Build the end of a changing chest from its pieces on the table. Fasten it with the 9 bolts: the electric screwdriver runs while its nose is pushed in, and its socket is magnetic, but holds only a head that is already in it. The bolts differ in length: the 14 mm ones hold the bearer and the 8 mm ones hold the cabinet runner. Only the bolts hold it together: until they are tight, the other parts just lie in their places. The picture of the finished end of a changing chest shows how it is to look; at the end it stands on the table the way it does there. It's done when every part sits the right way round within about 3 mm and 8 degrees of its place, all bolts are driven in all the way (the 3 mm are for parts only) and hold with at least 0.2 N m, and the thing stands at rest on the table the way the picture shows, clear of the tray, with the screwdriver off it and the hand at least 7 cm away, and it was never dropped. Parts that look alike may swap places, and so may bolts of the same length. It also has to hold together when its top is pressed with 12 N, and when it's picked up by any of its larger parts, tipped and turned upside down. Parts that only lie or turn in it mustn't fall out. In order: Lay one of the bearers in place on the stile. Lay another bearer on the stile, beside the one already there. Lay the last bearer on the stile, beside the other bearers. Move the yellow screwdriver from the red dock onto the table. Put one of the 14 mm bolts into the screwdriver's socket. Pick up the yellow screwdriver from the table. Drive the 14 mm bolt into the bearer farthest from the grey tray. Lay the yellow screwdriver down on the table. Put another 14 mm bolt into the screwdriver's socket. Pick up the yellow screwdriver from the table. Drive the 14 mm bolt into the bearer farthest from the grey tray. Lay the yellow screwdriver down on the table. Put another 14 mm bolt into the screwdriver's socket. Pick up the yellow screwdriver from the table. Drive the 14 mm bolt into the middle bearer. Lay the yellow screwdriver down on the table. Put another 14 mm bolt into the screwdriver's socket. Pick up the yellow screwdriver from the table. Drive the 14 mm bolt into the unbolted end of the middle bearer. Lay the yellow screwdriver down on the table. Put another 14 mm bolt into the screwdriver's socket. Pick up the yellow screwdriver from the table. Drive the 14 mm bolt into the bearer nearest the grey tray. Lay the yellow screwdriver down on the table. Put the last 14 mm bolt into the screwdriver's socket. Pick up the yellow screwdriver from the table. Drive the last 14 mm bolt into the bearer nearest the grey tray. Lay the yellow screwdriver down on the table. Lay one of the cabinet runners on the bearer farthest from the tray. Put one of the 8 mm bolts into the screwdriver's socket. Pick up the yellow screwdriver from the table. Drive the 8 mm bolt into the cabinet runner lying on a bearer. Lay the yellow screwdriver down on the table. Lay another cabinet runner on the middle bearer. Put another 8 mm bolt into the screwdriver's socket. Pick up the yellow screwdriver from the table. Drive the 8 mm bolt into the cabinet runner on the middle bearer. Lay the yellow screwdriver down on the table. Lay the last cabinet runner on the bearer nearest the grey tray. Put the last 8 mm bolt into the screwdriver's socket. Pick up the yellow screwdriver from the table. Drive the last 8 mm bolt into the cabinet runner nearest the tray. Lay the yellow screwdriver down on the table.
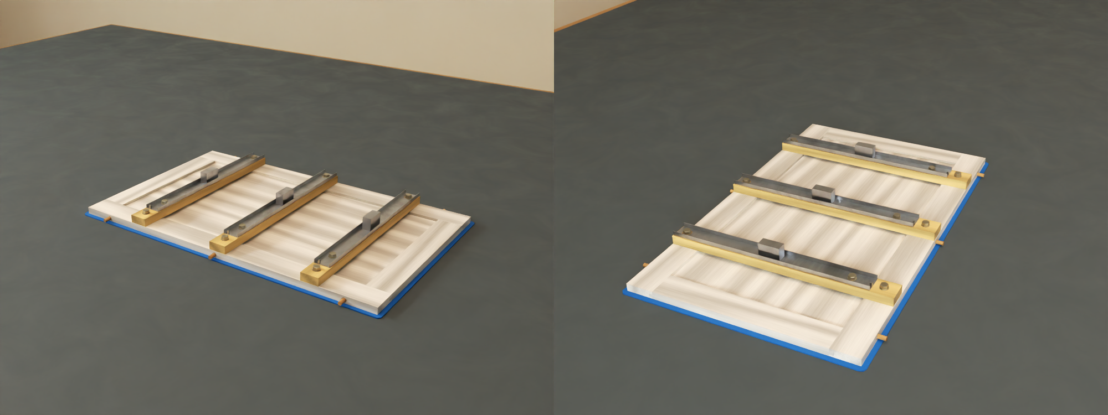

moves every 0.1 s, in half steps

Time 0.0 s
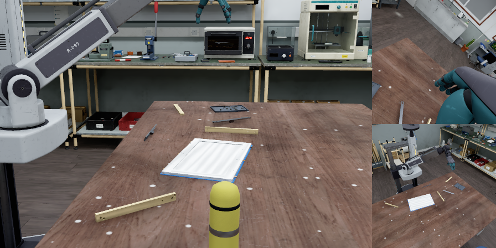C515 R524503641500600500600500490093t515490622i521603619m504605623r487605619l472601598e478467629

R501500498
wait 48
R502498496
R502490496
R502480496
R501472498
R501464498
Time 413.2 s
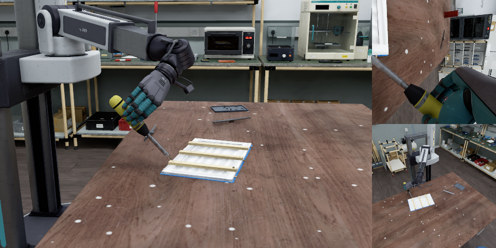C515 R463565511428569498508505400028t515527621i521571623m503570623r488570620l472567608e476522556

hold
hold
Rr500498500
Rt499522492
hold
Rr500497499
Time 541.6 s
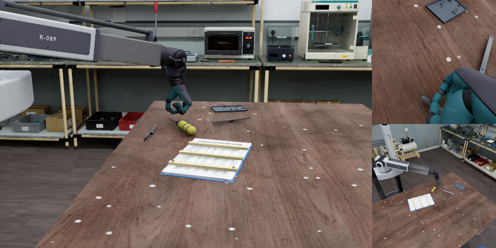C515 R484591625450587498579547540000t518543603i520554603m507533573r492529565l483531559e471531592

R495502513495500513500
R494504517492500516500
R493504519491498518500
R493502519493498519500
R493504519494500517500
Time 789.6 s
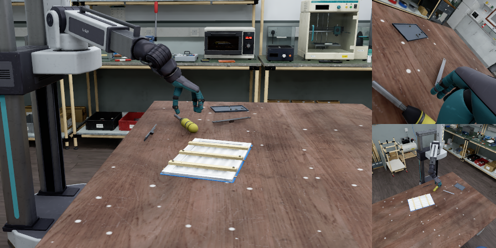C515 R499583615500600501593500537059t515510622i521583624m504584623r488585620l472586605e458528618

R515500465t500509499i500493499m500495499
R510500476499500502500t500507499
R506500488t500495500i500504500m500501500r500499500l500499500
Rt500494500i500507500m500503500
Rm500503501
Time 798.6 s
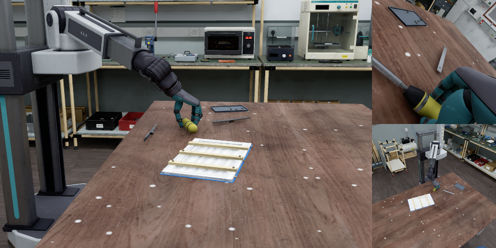C515 R500594608500600501594499534027t516523622i521565623m504565623r488565620l472561608e458538612

R500488500
R500474500
R500458500
R502442501
R502432501m501485494
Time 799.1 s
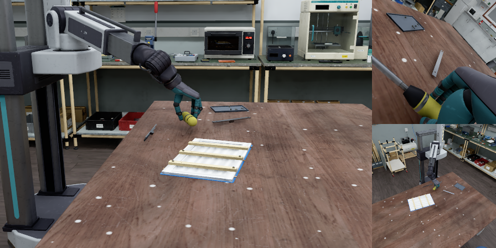C515 R499588608500600501594499534027t516523622i521565623m504565623r488565620l472561608e458531613

R502442501
R500458500
R500476500
hold
R502498501t501539483
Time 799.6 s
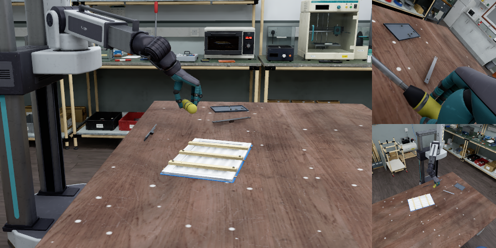C515 R499576608500600501594499534027t516523622i521565623m504565623r488565620l472561608e458523613

R502498501r500495499
Ri500479494
Rt501539482
Rm501485493r500494498 B500498500
B500494500
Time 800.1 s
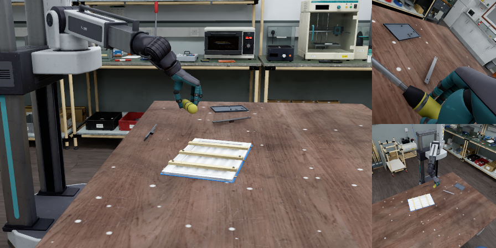C515 R499576608500600501594499534027t516523622i522565623m504565623r488565620l472561608e458523613

B501488500
B501482500
Rr501495499 B501477500
B501471500
B501466500
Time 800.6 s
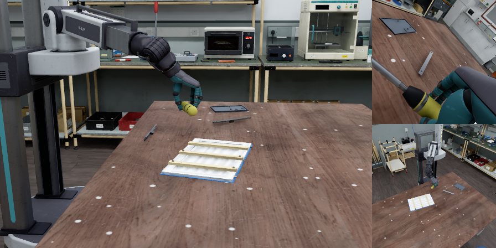C515 R499576599500600500594499534027t516523622i522565623m505565623r488565620l473561608e457523602

Rr500494498 B502461500
B502455500
Rt502539482 B502450500
B502447500
B503443500
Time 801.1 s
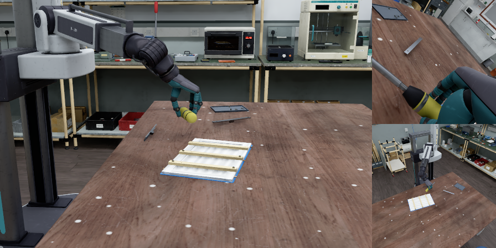C515 R498576573500600501594499534027t516523622i522565623m505565623r487565620l473561608e456523578

B503439500
Rl501499500 B503436500
B502433500
B503430500
Rr501495499 B503428500
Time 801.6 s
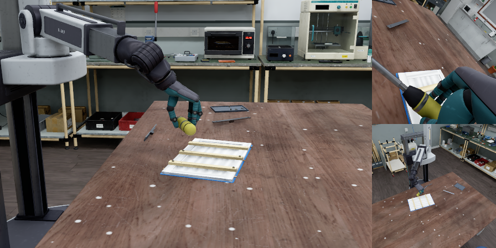C515 R496576542500600501594499534027t516522622i522565623m505565623r487565620l473561608e454523543

B503427500
Rl499500500 B503426500
Rr500494498 B503424500
B503425500
B504425500
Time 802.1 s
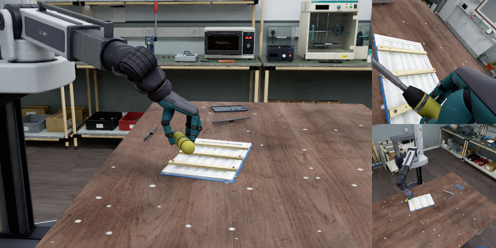C515 R494577498500600501594499534027t516522622i522565623m505565623r488565620l472561608e452523503

Rl501500500 B504425500
Rr501495499 B503428500
B503428500
Rl500499500 B503430500
Rm500484493 B503433501
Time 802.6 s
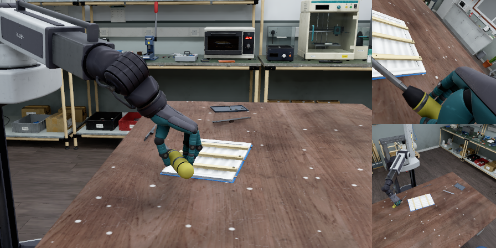C515 R492577459500600501594499534027t516523622i522565623m505565623r488565620l473561608e451523464

Rr500494498 B502436501
B502440500
B503443500
Rr500495499 B503447500
B502451500
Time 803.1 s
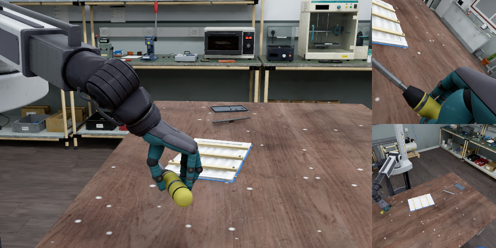C515 R491577428500600501594499534027t516522622i522565623m504565623r488565620l473561608e449523433

B501456500
Rr501494498 B501461500
B502466500
B502471500
Rr500495499 B501478500
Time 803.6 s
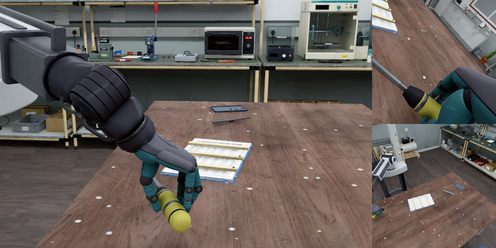C515 R490577409500600501594499534027t516522622i522565623m504565623r488565620l473561608e448523413

Rt502539482 B500483500
B500488500
hold
Rr501494498
hold
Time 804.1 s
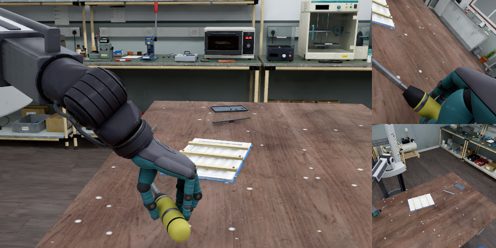C515 R490577403500600501594499534027t516523622i522565623m504565623r488565620l473561608e448523408

Ri497479493l499500500
Rr500495499
hold
hold
hold
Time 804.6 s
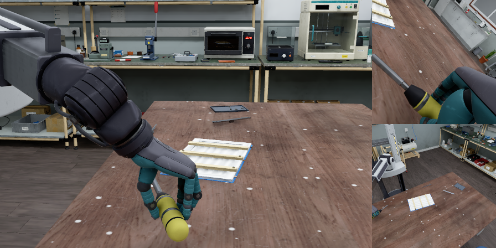C515 R490576403500600501594499534027t516523622i518566623m504565623r488564620l472561608e448523408

Rm501484492r500495499
hold
hold
Rr501495498
hold
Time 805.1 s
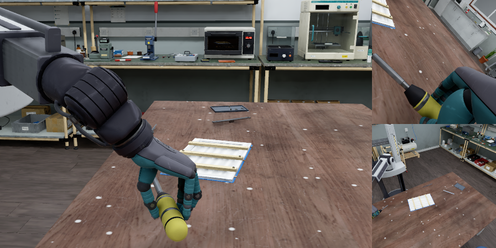C515 R490576403500600501594499534027t516523622i518566623m503564623r487563620l472561608e448523408

R504498505t500535485i502481494m501485493r501496499
R510496516498498499500t499532487i502483495m501486494r500498499
R519492532494496499500t498531489i501484496m502487495r500498500
R534488553490492497500t498529490i500485497m502488495
R542486571487490495500t498528490i500486497
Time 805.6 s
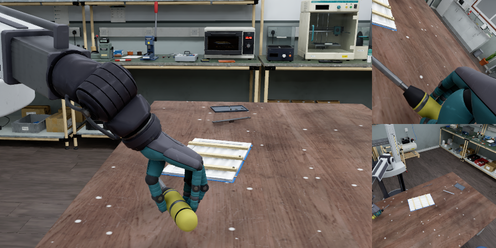C515 R494575409502600497593500537028t515522622i520565623m504565623r488565620l472561608e451521414

R546486577487490495500i500487497r501496499
R547484580488490494500t499528491i500488497m500488495
R549484581486488493500t500528491i500489497
R549486581486488493500t500527491
R549488579488490494500m501489495
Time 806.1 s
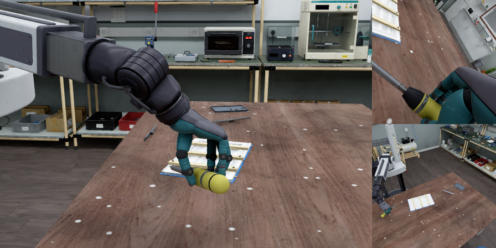C515 R507572430508598484589501546028t514521622i521565623m504564623r488565620l472561608e459518436

R549488579488490494500
R549486581488488492500
R547486580488488492500r500496499
R547486580488488492500t501527491
R547486580487488491500i499489497
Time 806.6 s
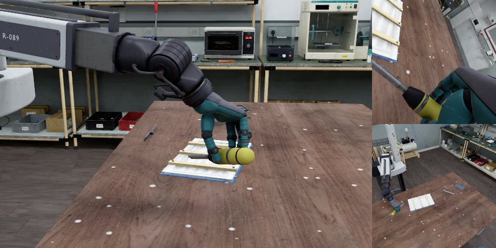C515 R520569451516595473584501555028t514521622i521565623m505564623r488565620l472561608e467517456

R549488581487490491500
R549488579488490492500
R548486578489488490500
R546484577489488490500
R546484577489488490500
